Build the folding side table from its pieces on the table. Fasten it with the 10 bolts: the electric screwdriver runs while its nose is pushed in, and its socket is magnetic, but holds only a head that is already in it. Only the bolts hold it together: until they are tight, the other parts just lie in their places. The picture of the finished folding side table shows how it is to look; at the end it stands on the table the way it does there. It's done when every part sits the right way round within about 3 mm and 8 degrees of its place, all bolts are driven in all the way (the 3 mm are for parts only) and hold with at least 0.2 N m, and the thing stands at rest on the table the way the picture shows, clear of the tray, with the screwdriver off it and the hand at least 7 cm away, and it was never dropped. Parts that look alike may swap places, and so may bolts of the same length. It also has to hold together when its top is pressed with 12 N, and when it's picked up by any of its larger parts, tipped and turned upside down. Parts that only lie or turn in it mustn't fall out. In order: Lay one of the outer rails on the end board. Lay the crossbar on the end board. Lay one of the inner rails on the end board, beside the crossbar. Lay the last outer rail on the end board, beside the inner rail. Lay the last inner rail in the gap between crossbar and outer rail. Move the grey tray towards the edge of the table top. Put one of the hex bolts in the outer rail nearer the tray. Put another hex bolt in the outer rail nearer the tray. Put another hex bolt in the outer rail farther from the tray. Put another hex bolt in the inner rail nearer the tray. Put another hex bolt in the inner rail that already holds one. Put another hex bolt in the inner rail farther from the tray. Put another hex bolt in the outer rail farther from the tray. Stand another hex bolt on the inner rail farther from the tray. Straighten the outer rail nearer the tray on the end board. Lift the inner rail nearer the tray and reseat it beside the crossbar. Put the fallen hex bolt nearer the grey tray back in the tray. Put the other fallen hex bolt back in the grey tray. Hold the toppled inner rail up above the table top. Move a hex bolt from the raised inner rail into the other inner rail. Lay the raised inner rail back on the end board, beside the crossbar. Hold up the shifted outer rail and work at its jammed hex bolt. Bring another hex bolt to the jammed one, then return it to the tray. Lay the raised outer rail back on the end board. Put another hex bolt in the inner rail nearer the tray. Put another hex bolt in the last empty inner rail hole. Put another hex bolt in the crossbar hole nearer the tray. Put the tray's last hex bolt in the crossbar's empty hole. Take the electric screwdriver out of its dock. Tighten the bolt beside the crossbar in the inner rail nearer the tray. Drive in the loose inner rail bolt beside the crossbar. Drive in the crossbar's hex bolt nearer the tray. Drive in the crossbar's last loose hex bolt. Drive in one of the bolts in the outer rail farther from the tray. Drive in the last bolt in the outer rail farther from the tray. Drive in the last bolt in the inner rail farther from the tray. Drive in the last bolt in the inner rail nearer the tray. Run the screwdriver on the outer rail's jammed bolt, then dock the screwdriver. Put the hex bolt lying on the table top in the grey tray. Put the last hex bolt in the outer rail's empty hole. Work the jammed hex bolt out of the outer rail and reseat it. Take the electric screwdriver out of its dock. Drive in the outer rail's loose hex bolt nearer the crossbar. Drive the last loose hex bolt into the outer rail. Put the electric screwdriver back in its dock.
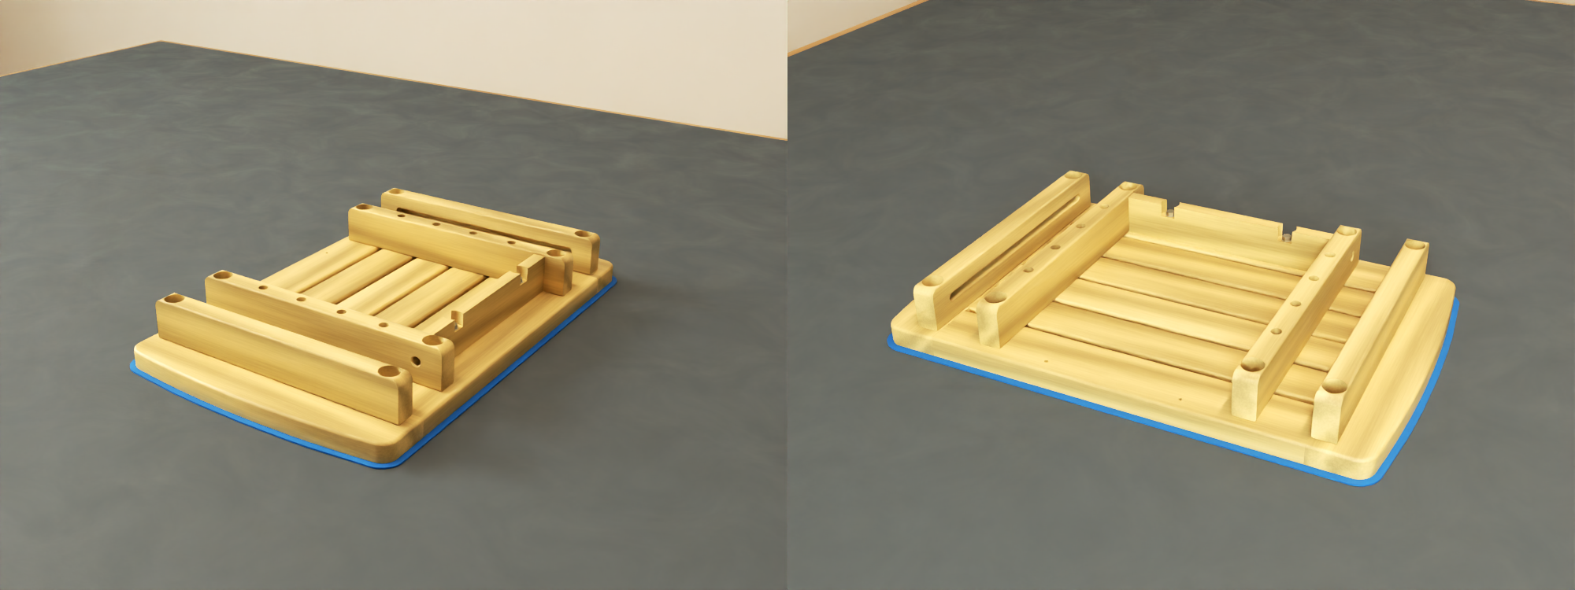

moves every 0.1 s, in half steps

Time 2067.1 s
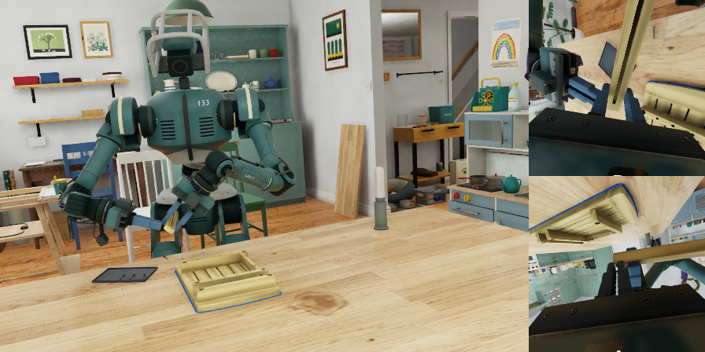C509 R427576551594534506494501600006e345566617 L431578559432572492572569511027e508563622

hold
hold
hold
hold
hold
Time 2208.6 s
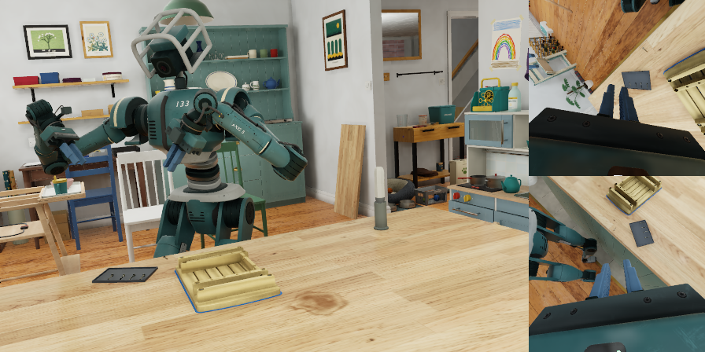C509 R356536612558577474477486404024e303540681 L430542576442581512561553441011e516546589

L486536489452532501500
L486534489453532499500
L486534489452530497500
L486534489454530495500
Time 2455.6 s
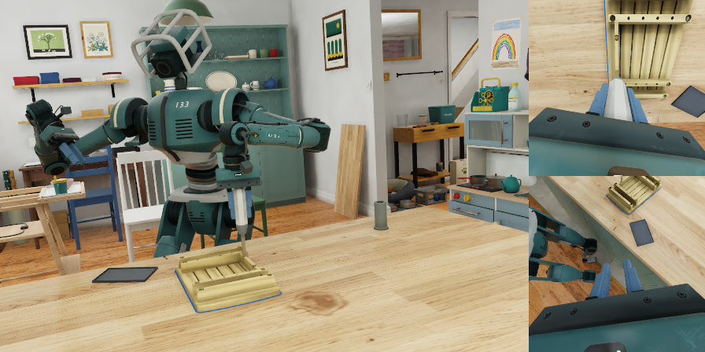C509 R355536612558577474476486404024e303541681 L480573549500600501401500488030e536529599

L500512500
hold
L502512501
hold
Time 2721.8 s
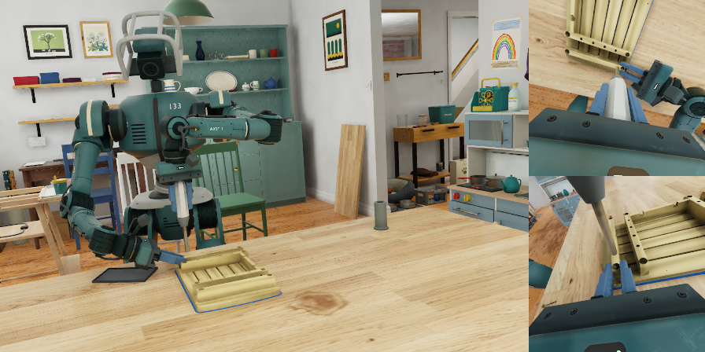C509 R439602556585543531534502406013e353569601 L441566556498600507409501458030e502520598

hold
hold
hold
hold
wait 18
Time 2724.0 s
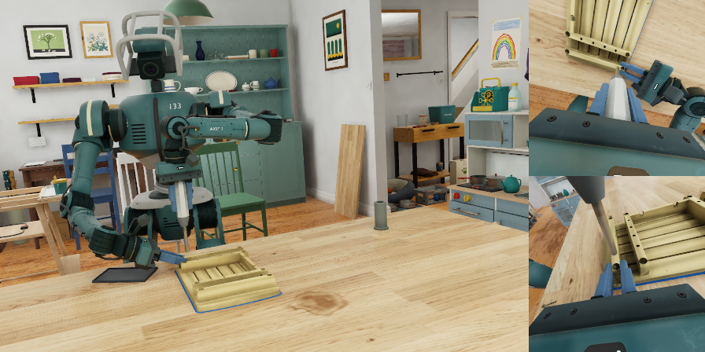C509 R439602556585543531534502406013e353569601 L441566556498600507409501458030e502520598

hold
hold
hold
hold
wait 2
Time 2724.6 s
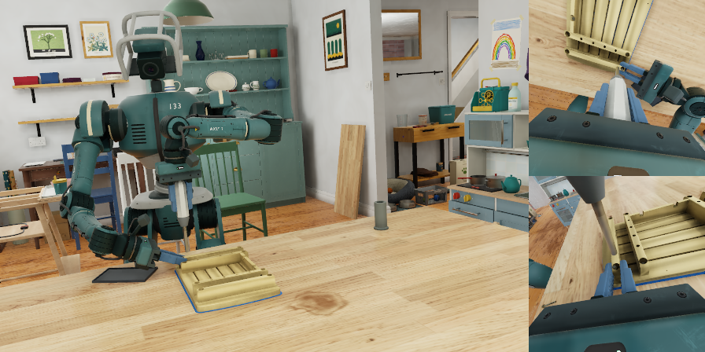C509 R439602556585543531534502406013e353569601 L441566556498600507409501458030e502520598

hold
hold
hold
hold
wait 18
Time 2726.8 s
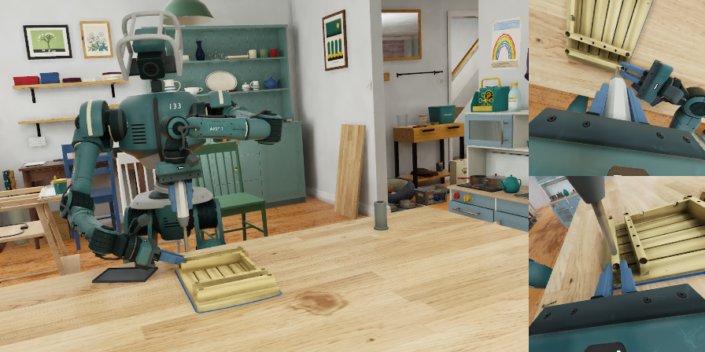C509 R439602556585543531534502406013e353569601 L441566556498600507409501458030e502520598

hold
hold
hold
hold
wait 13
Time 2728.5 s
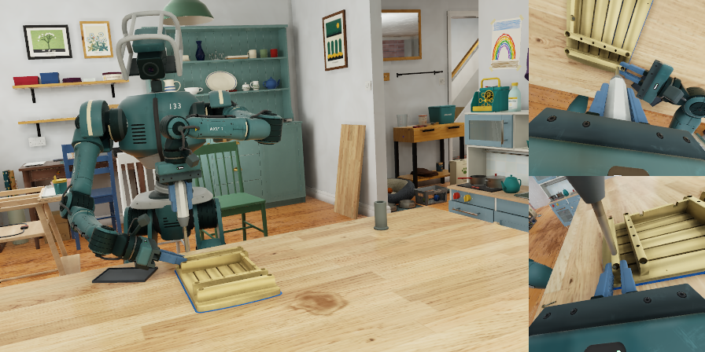C509 R439602556585543531534502406013e353569601 L441566556498600507409501458030e502520598

hold
hold
hold
hold
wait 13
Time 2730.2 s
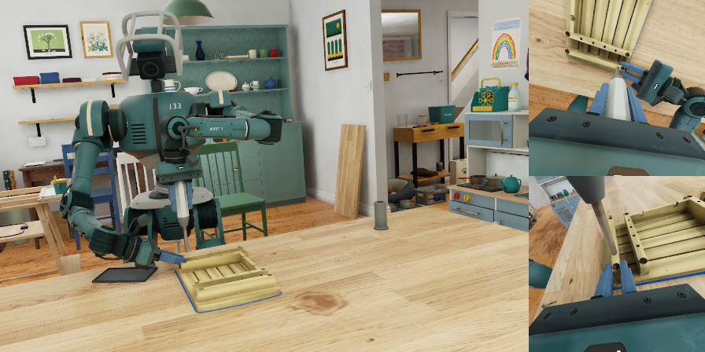C509 R439602556585543531534502406013e353569601 L441566556498600507409501458030e502520598

hold
hold
hold
hold
hold
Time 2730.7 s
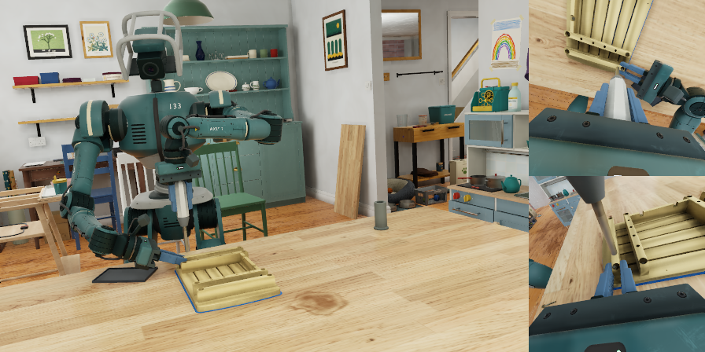C509 R439602556585543531534502406013e353569601 L441566556498600507409501458030e502520598

hold
hold
hold
hold
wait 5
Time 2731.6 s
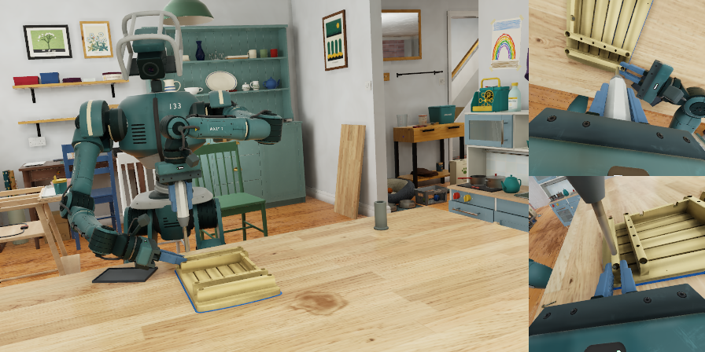C509 R439602556585543531534502406013e353569601 L441566556498600507409501458030e502520598

hold
hold
hold
hold
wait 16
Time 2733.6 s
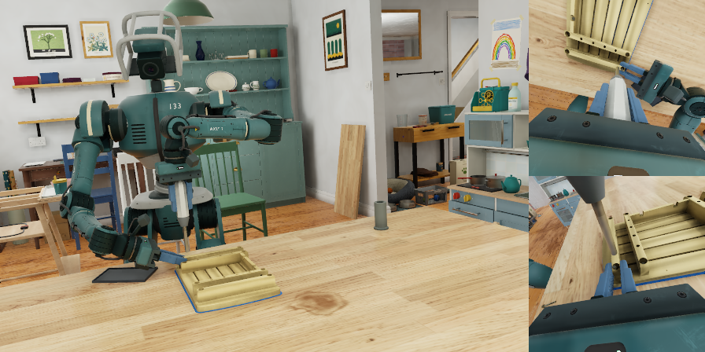C509 R439602556585543531534502406013e353569601 L441566556498600507409501458030e502520598

hold
hold
hold
hold
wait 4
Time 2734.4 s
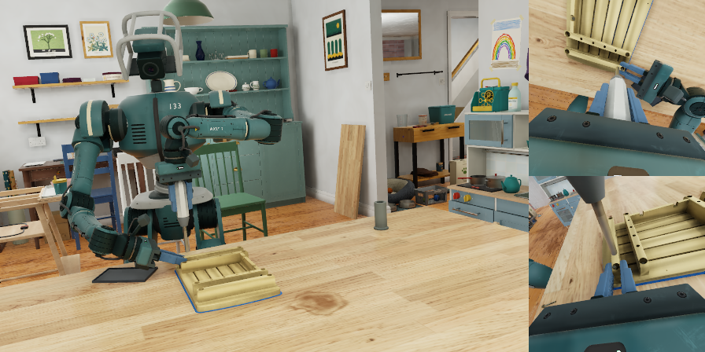C509 R439602556585543531534502406013e353569601 L441566556498600507409501458030e502520598

hold
hold
hold
hold
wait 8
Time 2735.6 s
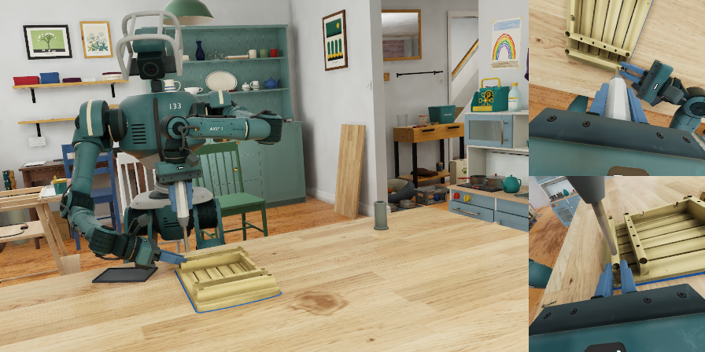C509 R439602556585543531534502406013e353569601 L441566556498600507409501458030e502520598

hold
hold
hold
hold
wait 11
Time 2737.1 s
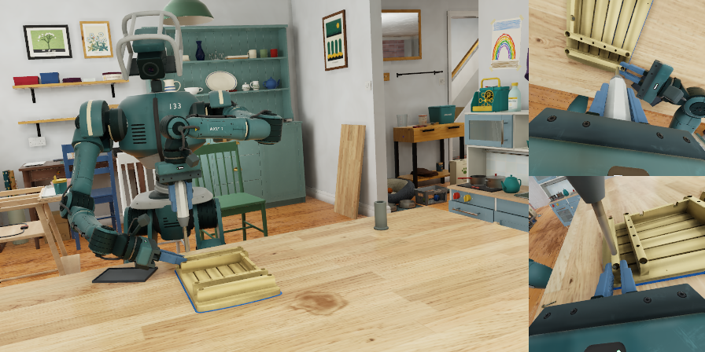C509 R439602556585543531534502406013e353569601 L441566556498600507409501458030e502520598

hold
hold
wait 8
R500498500
hold
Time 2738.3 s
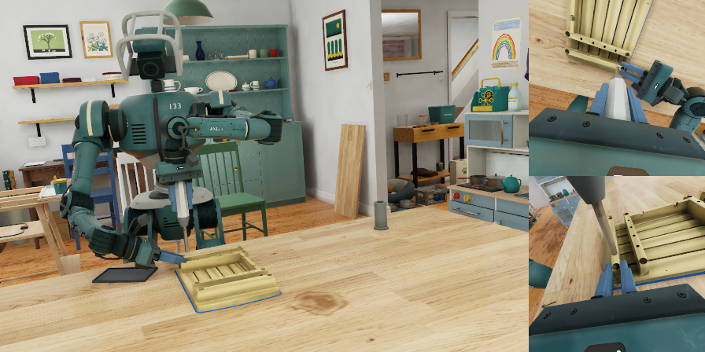C509 R439602556585543531534502406013e353569601 L441566556498600507409501458030e502520598

R500496500
hold
R500498500
R500498500
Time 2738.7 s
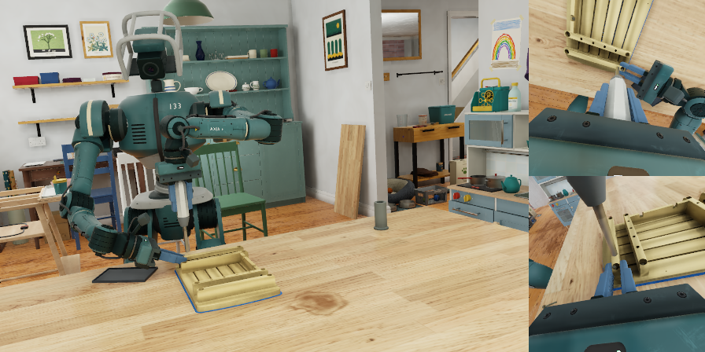C509 R439602556585543531534502406013e352569601 L441566556498600507409501458030e502520598

hold
R500498500
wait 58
R500498500
hold
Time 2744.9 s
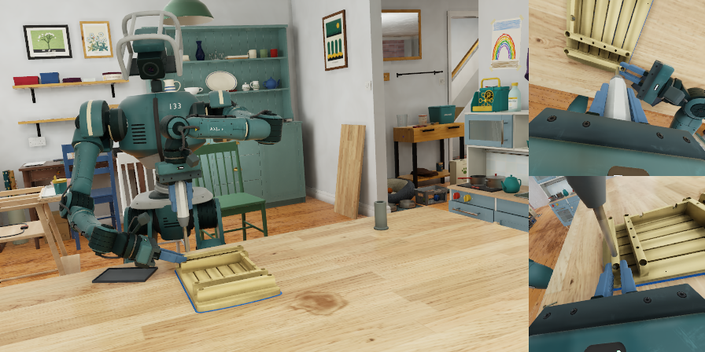C509 R439601556585543531534502406013e352569601 L441566556498600507409501458030e502520598

R500496500
R500496500
hold
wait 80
R502500501
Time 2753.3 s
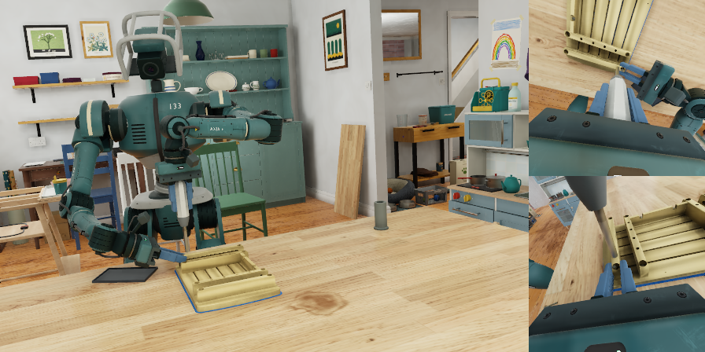C509 R439601556585543531534502406013e352569601 L441566556498600507409501458030e502520598

R504500501
R506498502
R505498504
R506498505
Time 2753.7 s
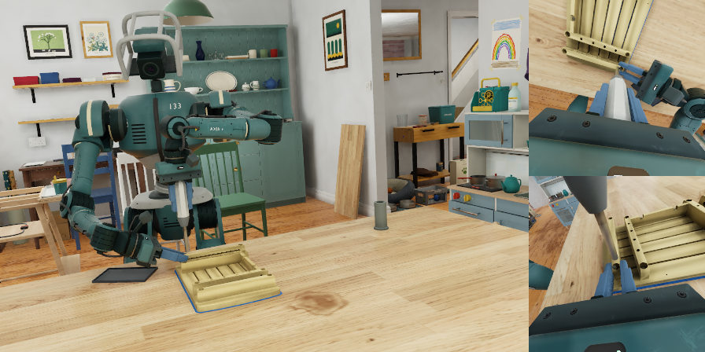C509 R440601556585543531534502406013e353569601 L441566556498600507409501458030e502520598

R508500503
R509500502
R509500502
R508500503
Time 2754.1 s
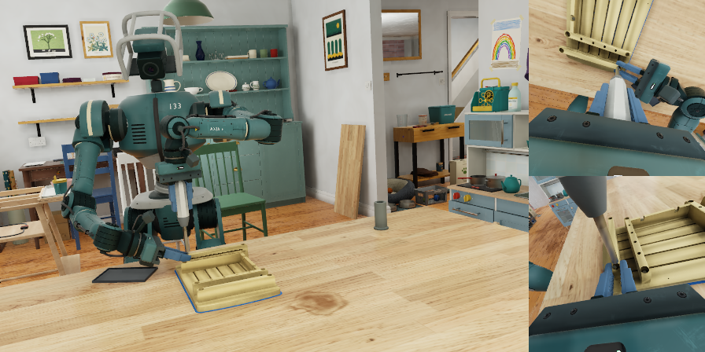C509 R442601557585543531534502406013e354569601 L441566556498600507409501458030e502520598

R506500502
hold
R500502500
R500502500
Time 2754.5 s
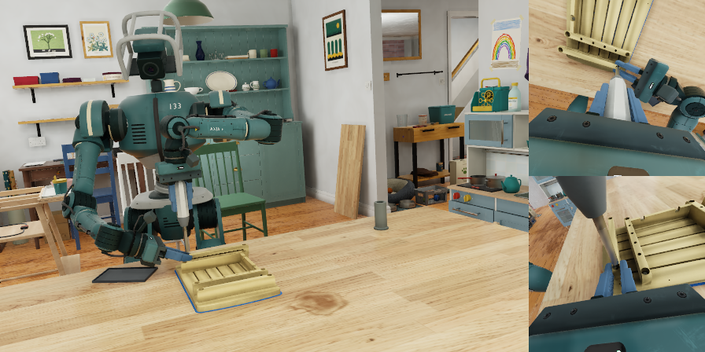C509 R443601557585543531534502406013e354569601 L441566556498600507409501458030e502520598

R502502501
R502502501
R499502502
R499502502
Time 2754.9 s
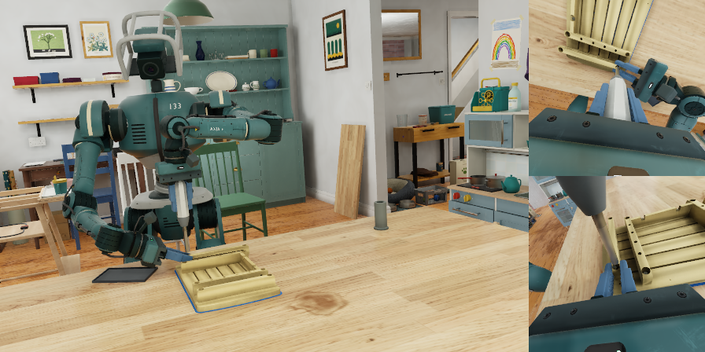C509 R443602557585543531534502406013e354569601 L441566556498600507409501458030e502520598

R500504500
hold
R500500500500500500500
hold
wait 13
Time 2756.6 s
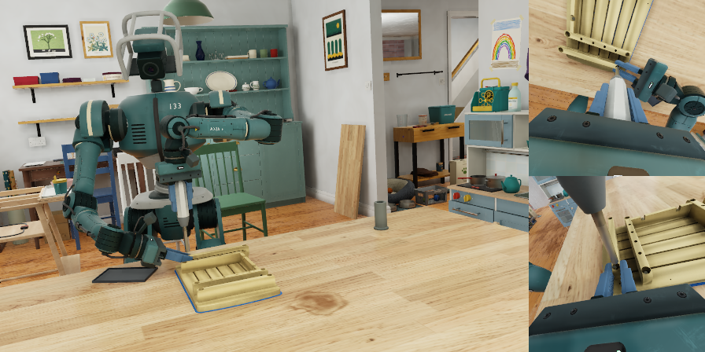C509 R443602557585543531534502406013e355569601 L441566556498600507409501458030e502520598

hold
hold
hold
hold
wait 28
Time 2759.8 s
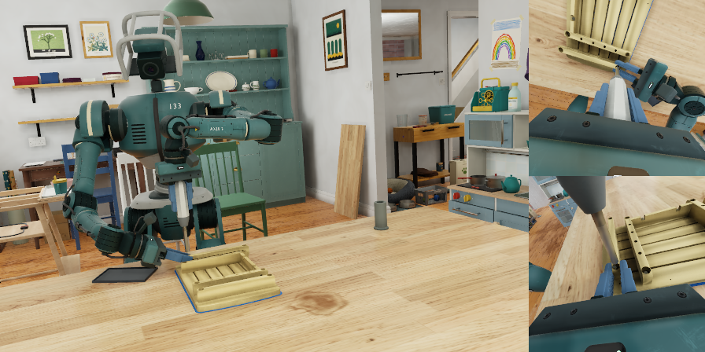C509 R443602557585543531534502406013e355569601 L441566556498600507409501458030e502520598

hold
hold
hold
hold
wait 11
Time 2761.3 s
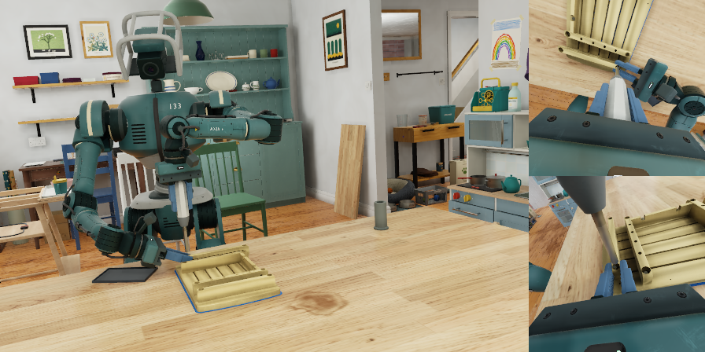C509 R443602557585543531534502406013e355569601 L441566556498600507409501458030e502520598

hold
hold
hold
hold
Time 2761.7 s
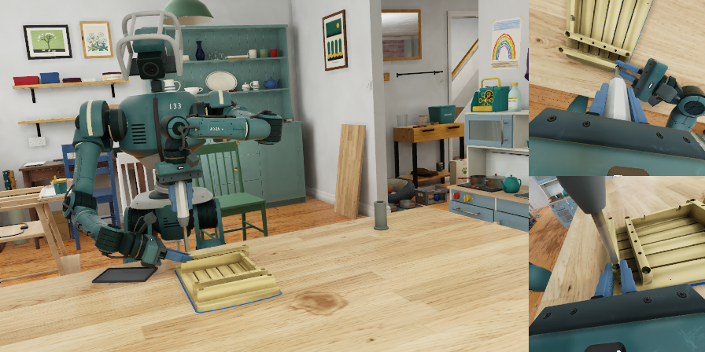C509 R443602557585543531534502406013e355569601 L441566556498600507409501458030e502520598

hold
hold
hold
hold
hold
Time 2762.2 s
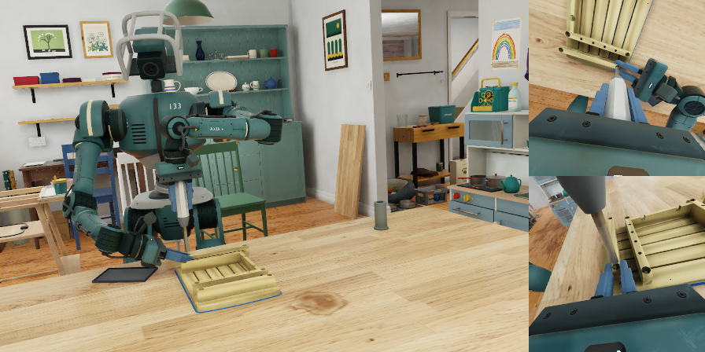C509 R443602557585543531534502406013e355569601 L441566556498600507409501458030e502520598

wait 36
L502498501
L506496502
L510494503
L514494505
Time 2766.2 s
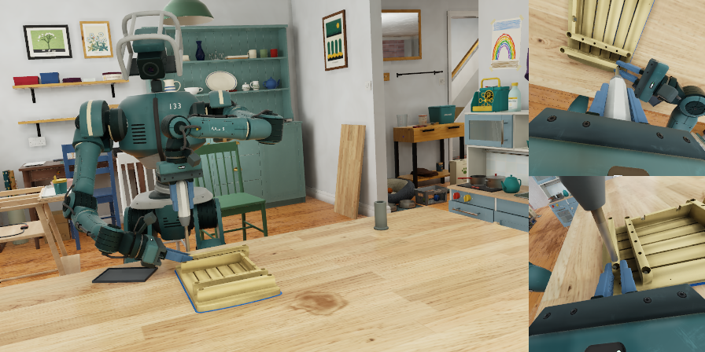C509 R443602557585543531534502406013e355569601 L442566556498600507409501458030e503520599

L514494505
L512496504
L508496503
hold
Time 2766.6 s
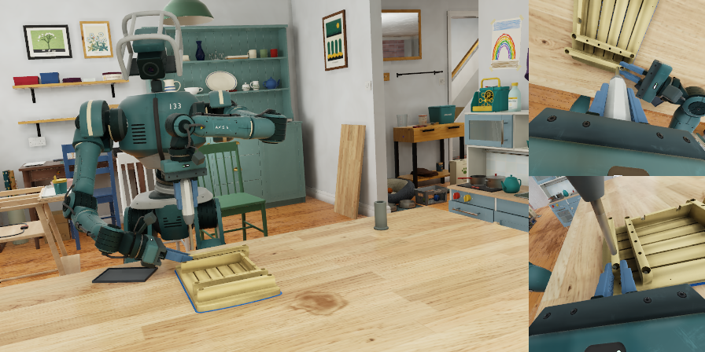C509 R443602557585543531534502406013e355569601 L445565557498600507409501458030e505520600

hold
hold
hold
hold
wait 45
